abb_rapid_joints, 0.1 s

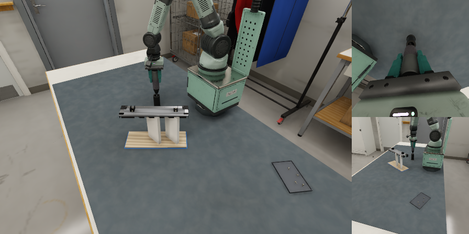R joints 9 22 -21 138 22 22 74, 279 -175 955, 0 1 -100, 84 -55 0, 37. Camera 703 676 1482, -42 -64 -65, -84 55 0
MoveAbsJ [9.1,22.3,-21.0,138.4,21.8,22.2,74.2], vmax, fine, tool0;
g_MoveTo 37.3;

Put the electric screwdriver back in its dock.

MoveAbsJ [11.2,24.5,-18.6,138.7,24.1,19.6,72.1], vmax, fine, tool0;
g_MoveTo 0.6;
